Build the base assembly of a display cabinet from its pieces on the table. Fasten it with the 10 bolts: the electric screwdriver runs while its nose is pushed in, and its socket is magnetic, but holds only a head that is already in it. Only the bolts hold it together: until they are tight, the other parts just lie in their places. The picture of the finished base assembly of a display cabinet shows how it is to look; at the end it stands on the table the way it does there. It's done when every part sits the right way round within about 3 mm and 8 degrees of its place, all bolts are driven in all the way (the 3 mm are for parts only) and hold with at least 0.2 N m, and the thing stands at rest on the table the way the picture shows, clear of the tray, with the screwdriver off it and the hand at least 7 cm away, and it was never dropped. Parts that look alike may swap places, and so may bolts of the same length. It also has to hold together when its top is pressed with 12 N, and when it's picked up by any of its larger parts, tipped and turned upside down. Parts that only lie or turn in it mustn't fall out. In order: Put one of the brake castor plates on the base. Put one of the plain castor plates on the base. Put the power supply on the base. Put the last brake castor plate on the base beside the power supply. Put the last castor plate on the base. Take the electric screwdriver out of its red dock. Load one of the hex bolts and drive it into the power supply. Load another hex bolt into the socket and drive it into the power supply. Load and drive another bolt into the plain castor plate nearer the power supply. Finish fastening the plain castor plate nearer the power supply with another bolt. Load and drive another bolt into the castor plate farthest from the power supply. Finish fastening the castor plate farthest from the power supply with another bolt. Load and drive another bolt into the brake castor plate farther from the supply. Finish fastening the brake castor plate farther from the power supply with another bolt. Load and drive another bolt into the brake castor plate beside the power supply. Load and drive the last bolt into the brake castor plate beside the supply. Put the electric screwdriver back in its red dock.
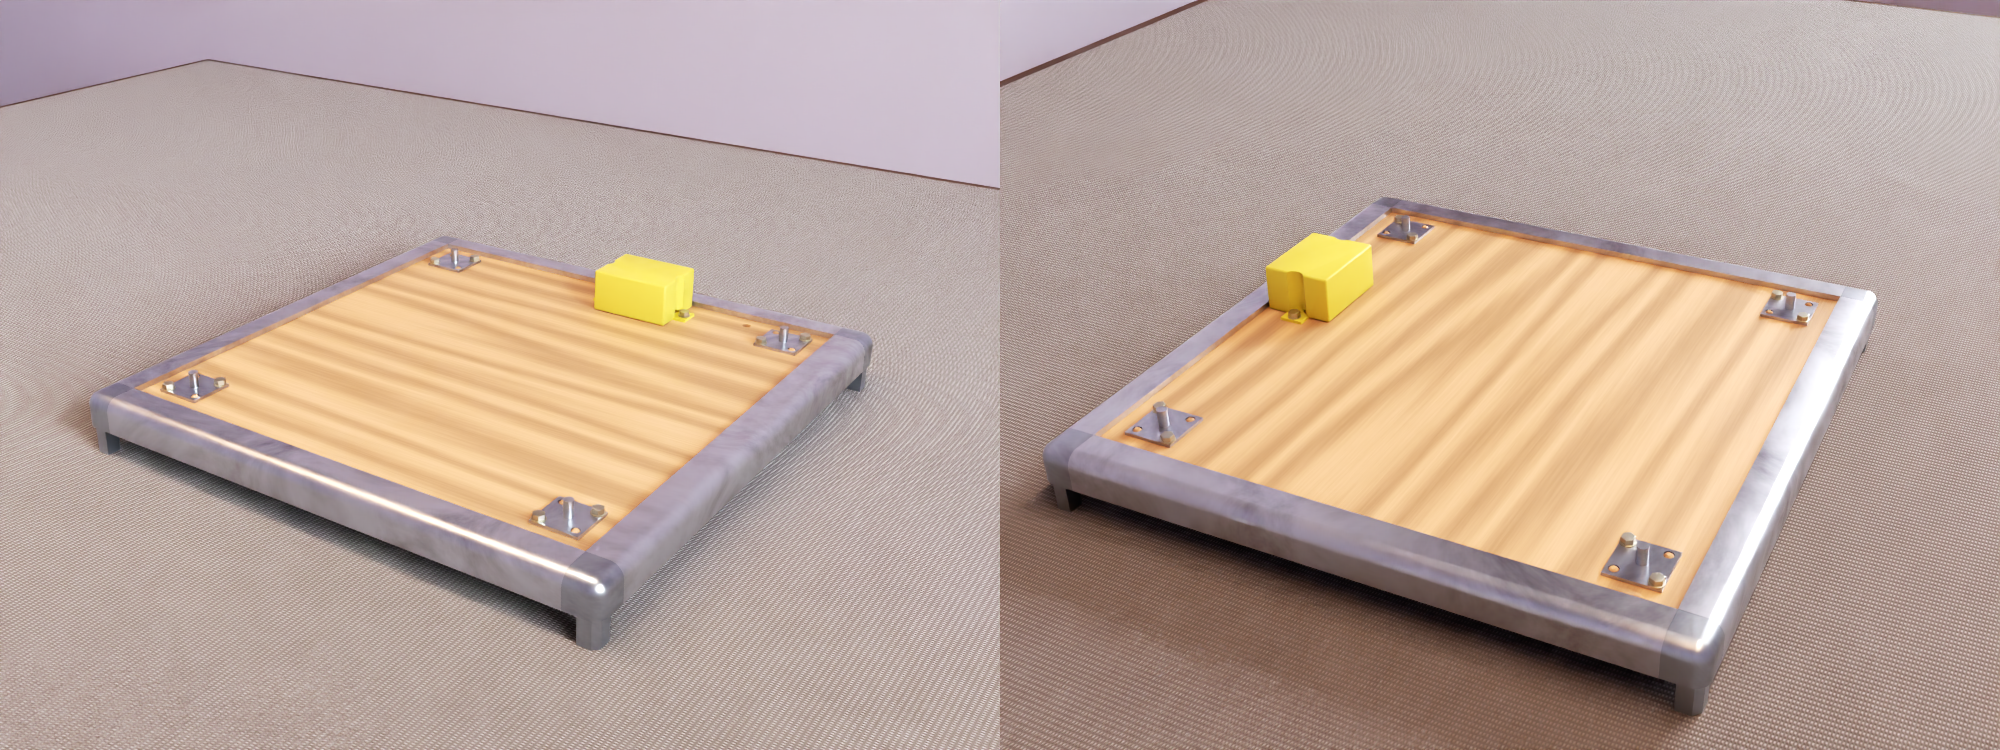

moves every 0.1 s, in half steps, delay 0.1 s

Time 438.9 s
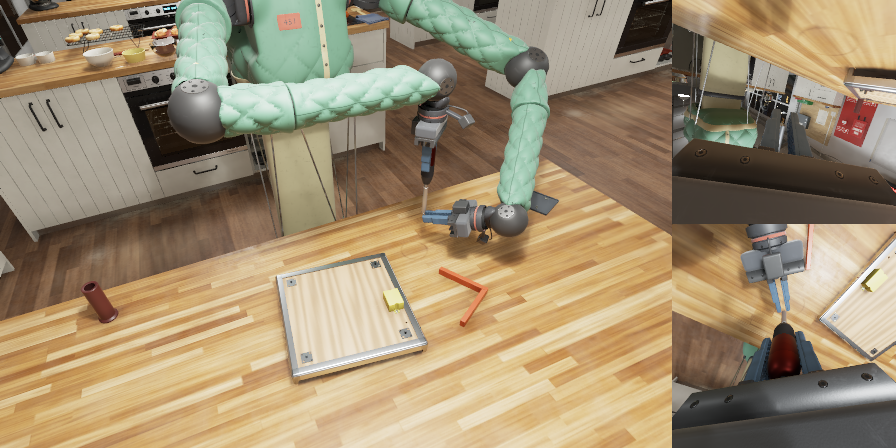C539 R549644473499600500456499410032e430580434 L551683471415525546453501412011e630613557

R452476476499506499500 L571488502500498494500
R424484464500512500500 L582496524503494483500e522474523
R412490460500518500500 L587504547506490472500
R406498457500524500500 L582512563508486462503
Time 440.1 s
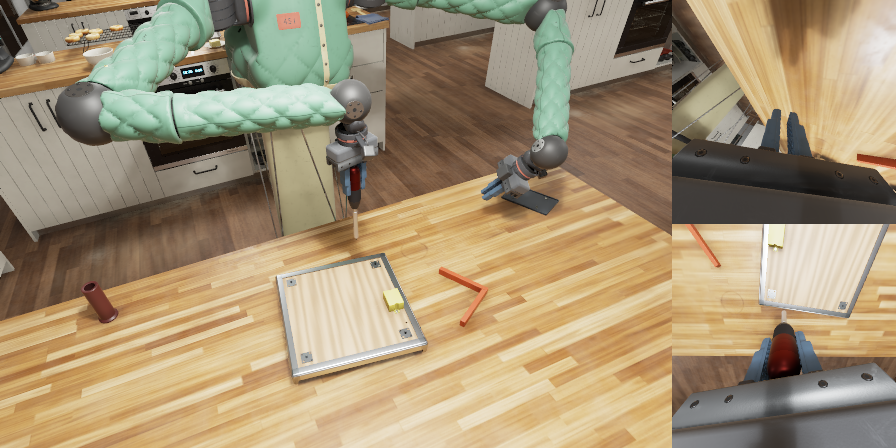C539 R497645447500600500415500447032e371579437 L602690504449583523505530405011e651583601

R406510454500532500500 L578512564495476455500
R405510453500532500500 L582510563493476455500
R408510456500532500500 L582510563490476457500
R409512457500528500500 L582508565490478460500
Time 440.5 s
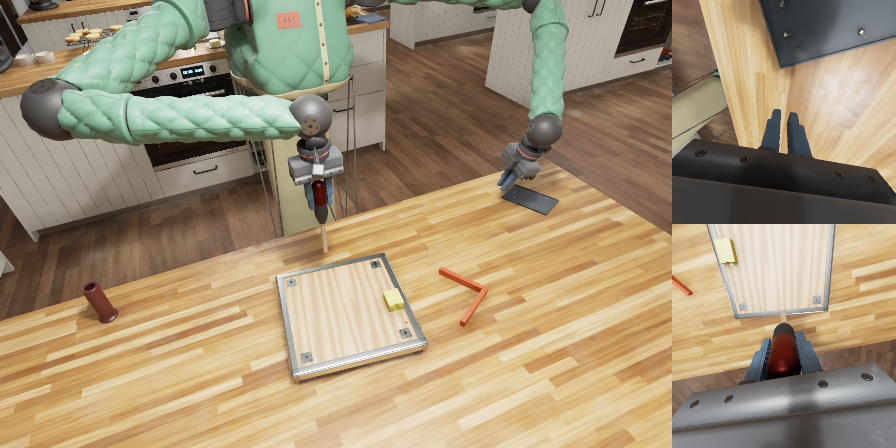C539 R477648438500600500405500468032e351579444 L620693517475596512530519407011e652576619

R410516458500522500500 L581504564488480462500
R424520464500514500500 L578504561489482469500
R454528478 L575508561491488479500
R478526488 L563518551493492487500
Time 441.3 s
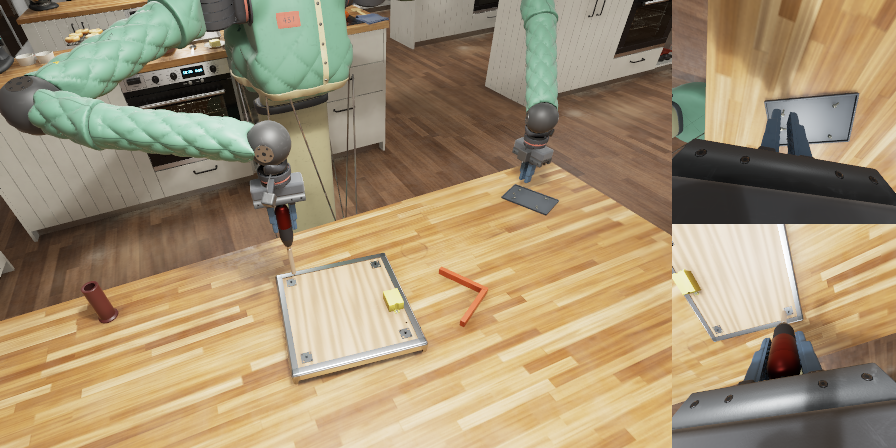C539 R462655429500600501402500479032e338580451 L642701533498600501546501411011e651571637

hold
hold
hold
hold
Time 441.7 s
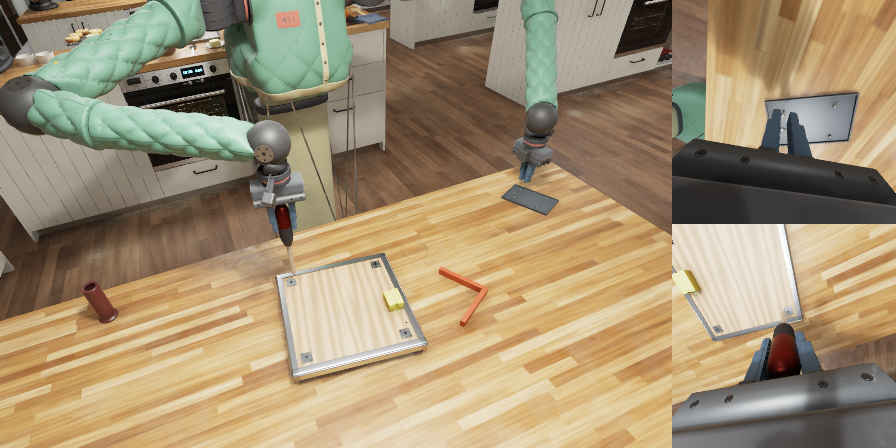C539 R461655430500600500402500479032e338580451 L642701534499600500546501411011e651571637

hold
hold
hold
hold
hold
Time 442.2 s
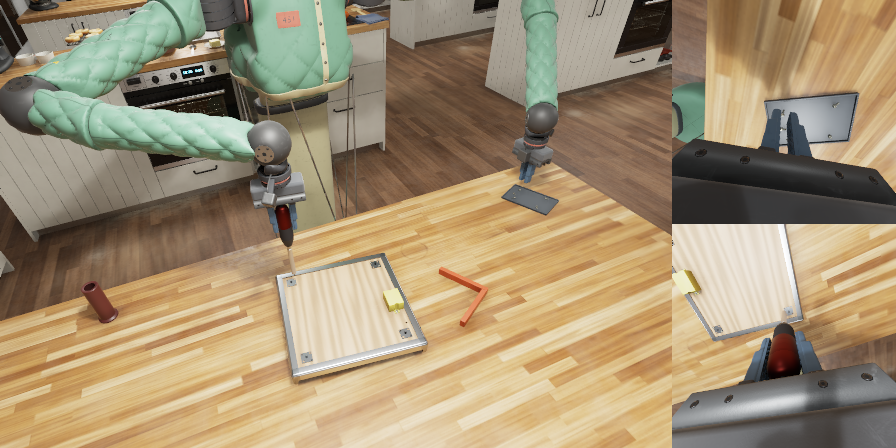C539 R461655430500600501402500479032e338580451 L642701534499600501546501411011e651571637

R499496501
hold
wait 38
R497510503 L492510497500502500500
R494528503 L483530491500506500500
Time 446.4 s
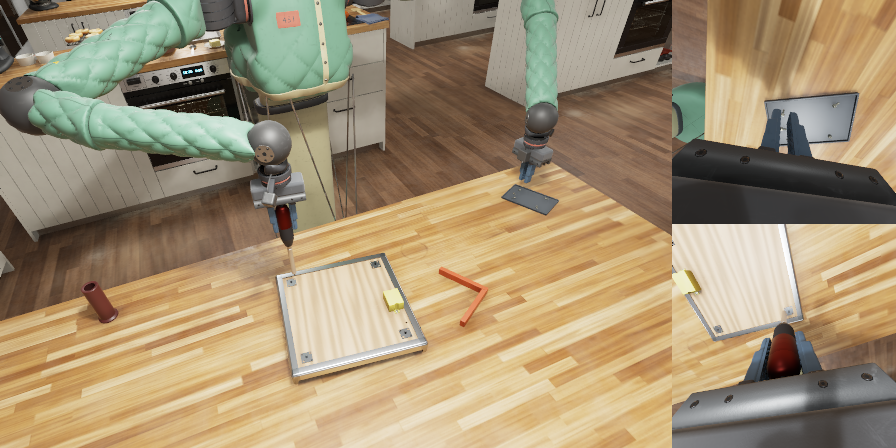C539 R462656430500600500402500479032e338581451 L641702533499600500546501411011e651572636

R493536504 L480540491
R496532504 L487536495
R497516503 L493522498
R497504503499500501500
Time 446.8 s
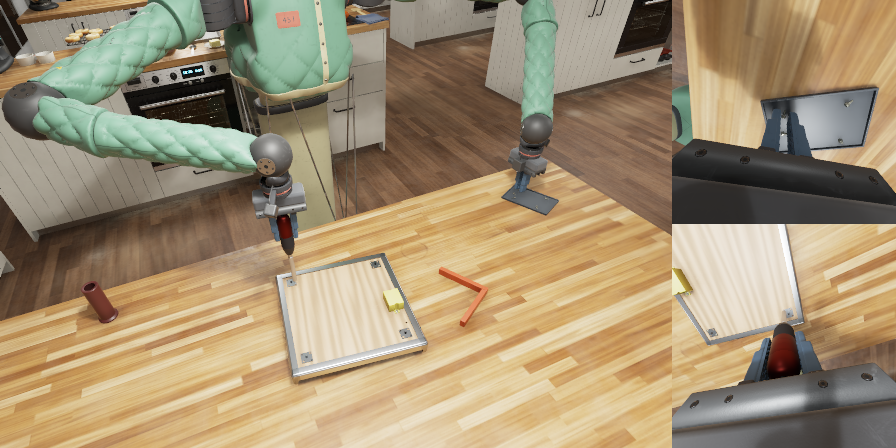C539 R461663430500600501402500479032e338584451 L639710532498600501544501410011e651576631

hold
hold
hold
hold
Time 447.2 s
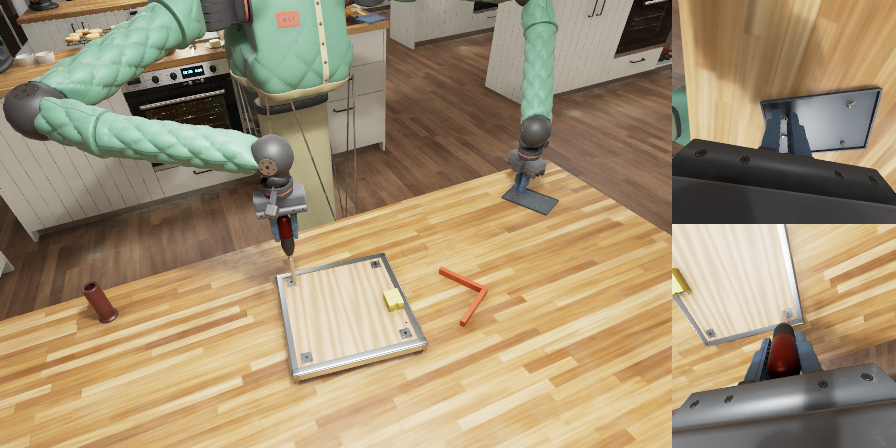C539 R461663430499600500402499479032e339584451 L639710532498600501544501410011e651576631

hold
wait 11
L500498503
L500498503499500499497
L497496503
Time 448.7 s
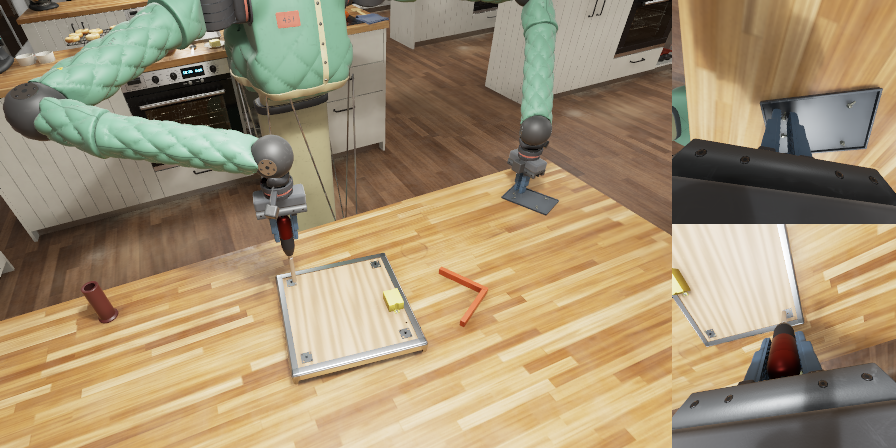C539 R461663430499600500402499479032e339584451 L639710532499600500544501410011e651576631

L497496503500500500497
hold
hold
L497496500
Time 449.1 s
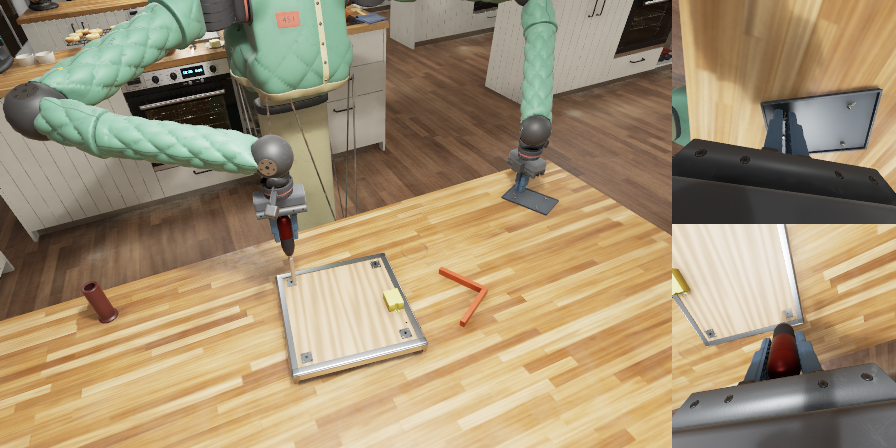C539 R461663430499600500402499479032e339584451 L639710532499600500544501410006e651576631

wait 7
L499492501
L499486501
L492486500
L485490495
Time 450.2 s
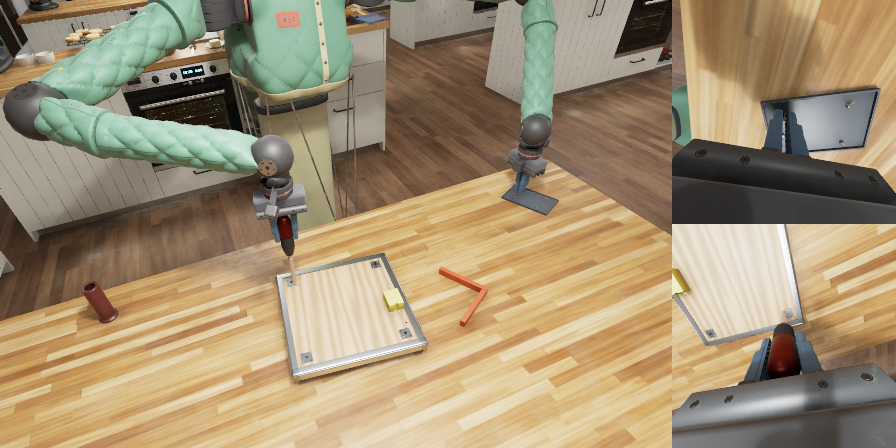C539 R461663430499600500402499479032e339584451 L639709532499600500544501410006e651575632

L486498494
L492506497
L497508500
hold
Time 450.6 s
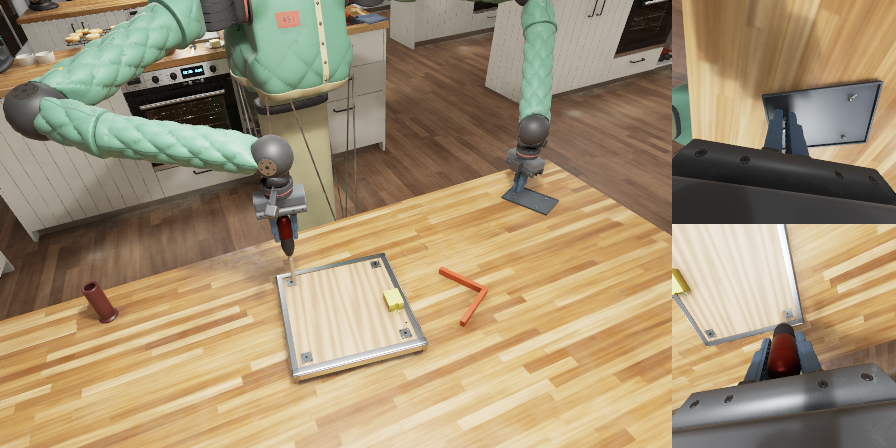C539 R461663430499600500402499479032e339584451 L637709531499600500544501410006e651576630

hold
hold
hold
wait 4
L497496503499500499506
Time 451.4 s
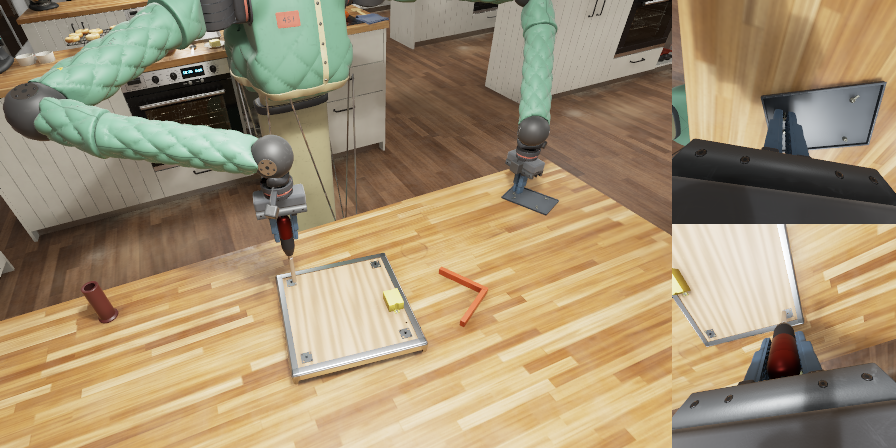C539 R461663430499600500402499479032e339584451 L637710531499600500544501410006e651576630

hold
hold
L497492500
L499486501
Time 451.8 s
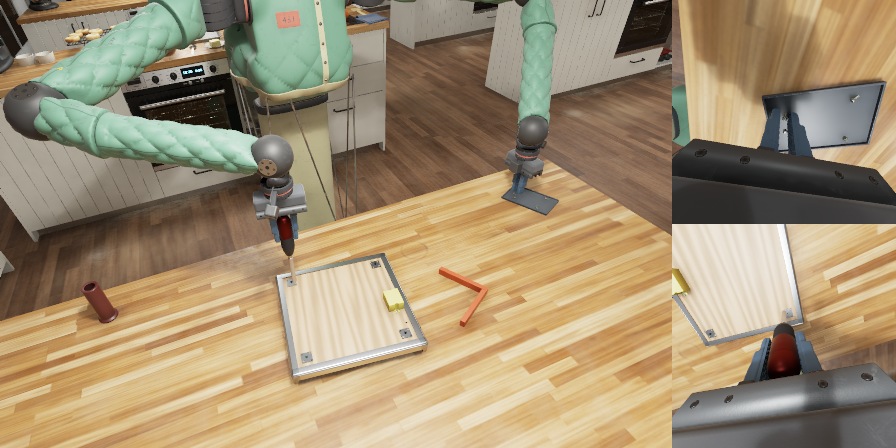C539 R461663430499600500402499479032e339584451 L637709531499600500544500410012e651576631

L501476501
L503464503501500499503
L506460506
L511464509
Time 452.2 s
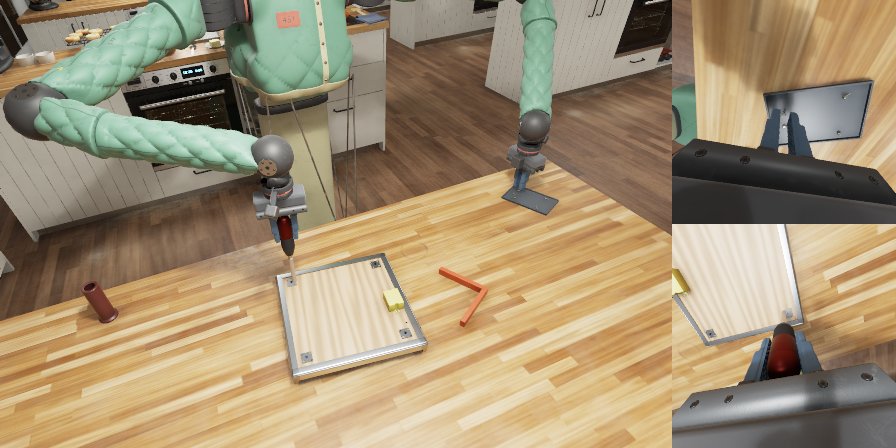C539 R461663430499600500402499479032e339584451 L638704532500600500544500410015e651574634

L510472507500500500495
L506486503
L500494500
hold
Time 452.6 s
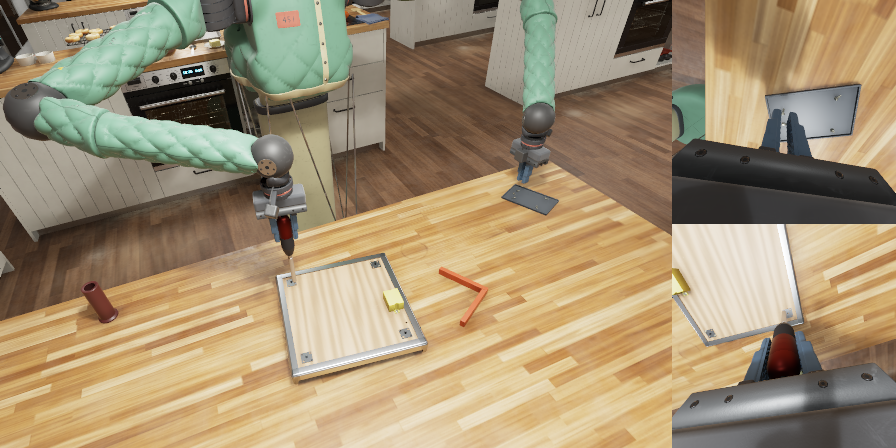C539 R461663430499600500402499479032e339584451 L640701532500600500544501410010e651572636

hold
hold
hold
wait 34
L499510501
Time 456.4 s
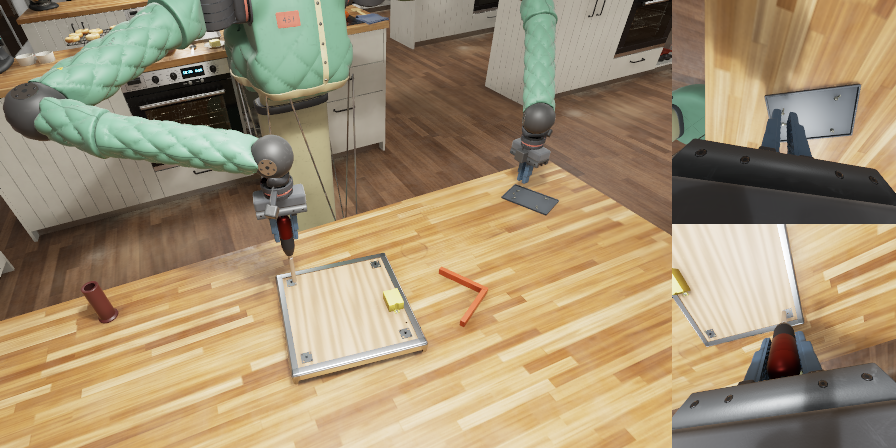C539 R461663430499600500402499479032e339584451 L640700532500600500544501410010e651572636

L499530501500498500500
L499540501e504516466
L498536504
L499522501
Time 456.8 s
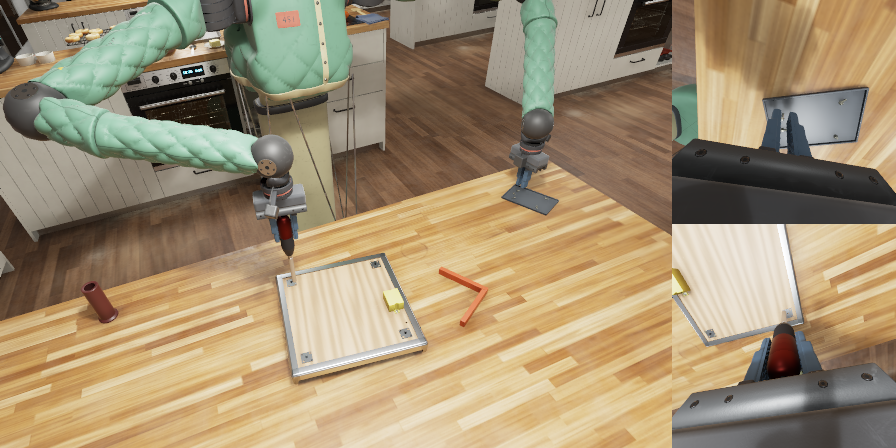C539 R461663430499600500402499479032e339583451 L640707532499600501545501411010e651575632

hold
hold
hold
hold
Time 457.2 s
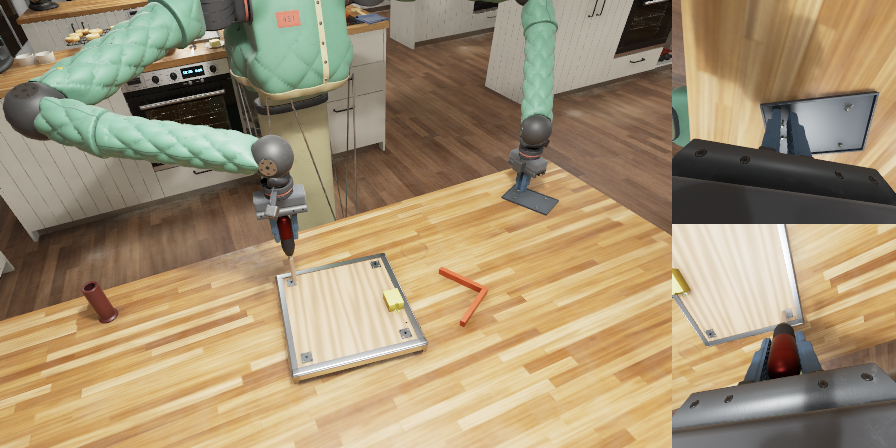C539 R461663430499600500402499479032e339584451 L640709532499600500545501411010e651575632

hold
hold
hold
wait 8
L497500503
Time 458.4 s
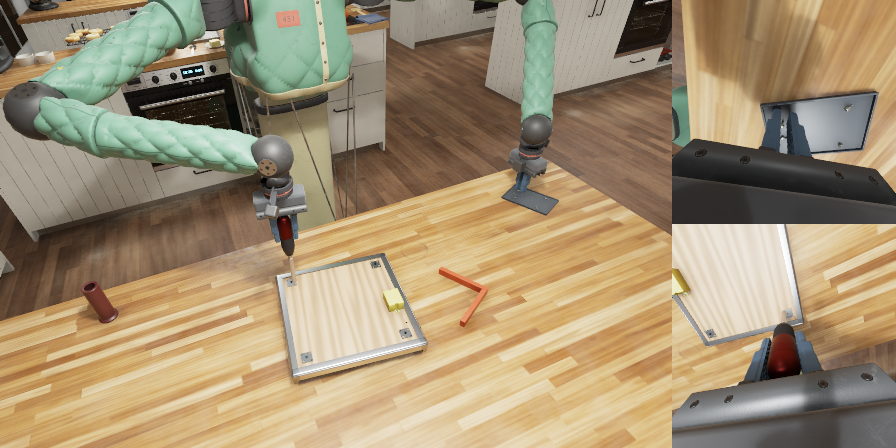C539 R461663430499600500402499479032e339584451 L640709532499600500545501411010e651575632

hold
hold
L497496500500500500497
hold
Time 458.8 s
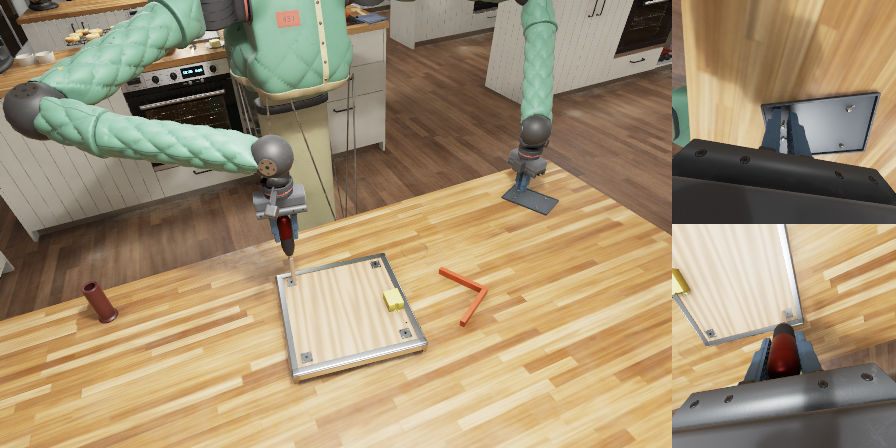C539 R461663430499600500402499479032e339584451 L640710533499600500545501411010e651575631

hold
L499496501500500500497
hold
hold
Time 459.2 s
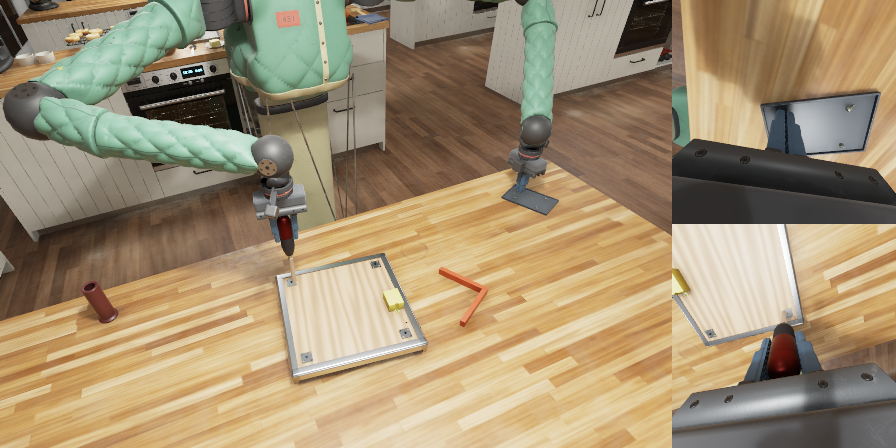C539 R461663430499600500402499479032e339584451 L640710533499600501545501411001e651575631

hold
hold
L499498501500500500508
hold
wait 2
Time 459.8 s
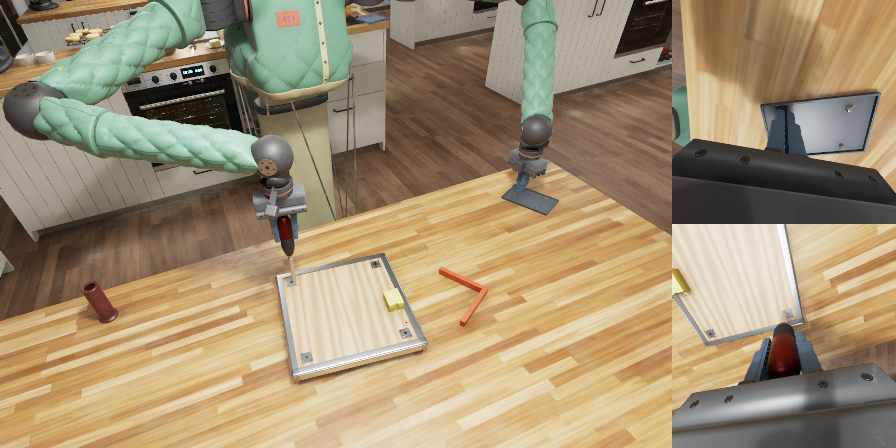C539 R461663430499600500402499479032e339584451 L640710533499600501545501411002e651575631

hold
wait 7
L497494500499500499492
L497484500
L497470500
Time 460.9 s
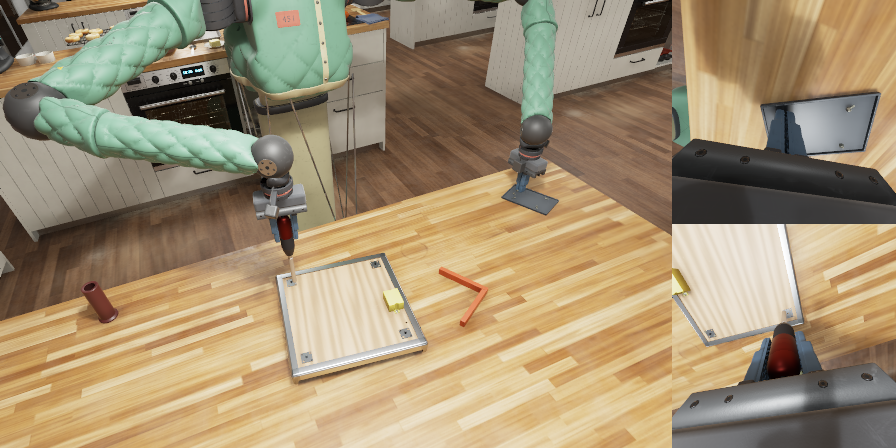C539 R461663430499600500402499479032e339584451 L640709532499600500545500410002e651575632

L497462500
L496460501
L497474503
hold
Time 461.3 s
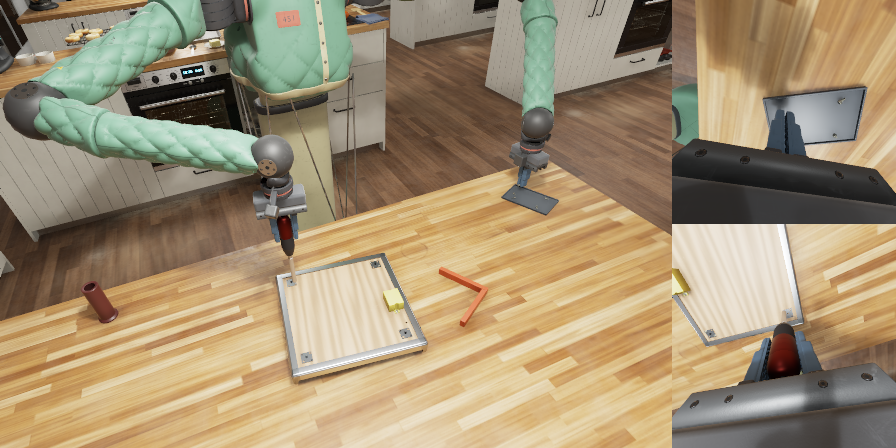C539 R461663430499600500402499479032e339584451 L640702532500600500545500411001e651573635

hold
hold
hold
hold
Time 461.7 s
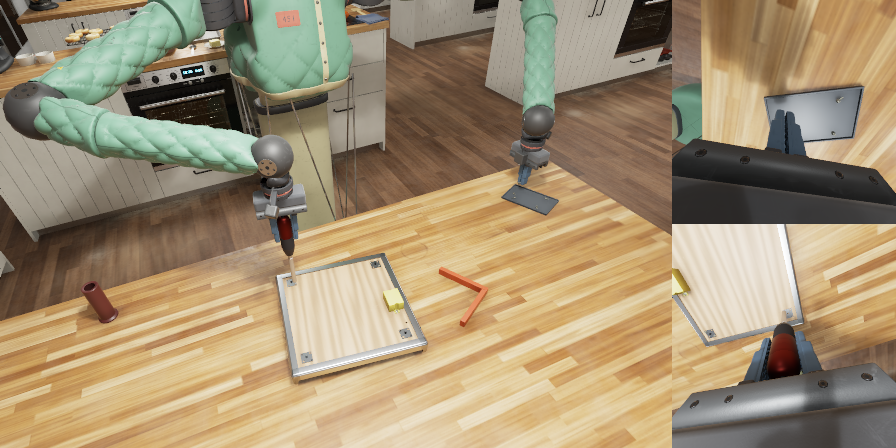C539 R461663430499600500402499479032e339584451 L640702532499600500545500411001e651573635

hold
hold
hold
hold
L497496500
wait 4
R497498500 L499496501
R497502500
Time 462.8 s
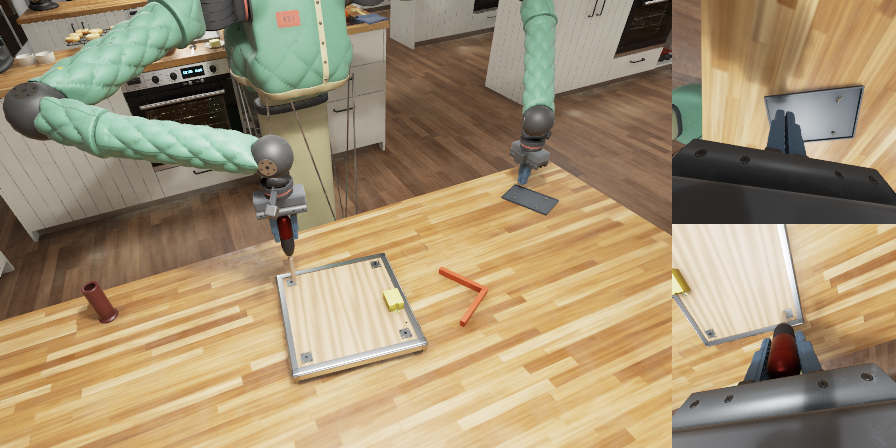C539 R461663430499600500402499479032e339584451 L640702532499600500545500410001e651573635

R499504501
R500502500
hold
hold
